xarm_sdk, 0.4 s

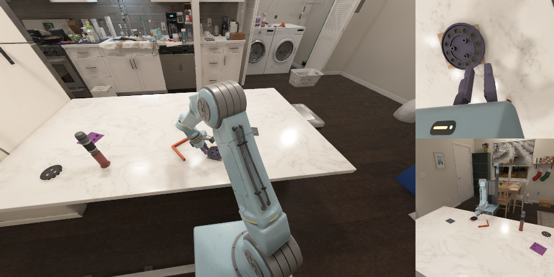R 504 129 824, -16 -44 -89, -94 34 0, 19. Base. Camera 21 175 1397, 71 -8 -70, -12 -99 0
arm.set_servo_cartesian([503.5, 128.6, 824.1, 179.9, -27.7, -110.1])
arm.set_gripper_position(227)
base.move(0.0, 0.0, 0.0)

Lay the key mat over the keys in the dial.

arm.set_servo_cartesian([444.7, 186.1, 847.3, 180.1, -14.8, -113.0])
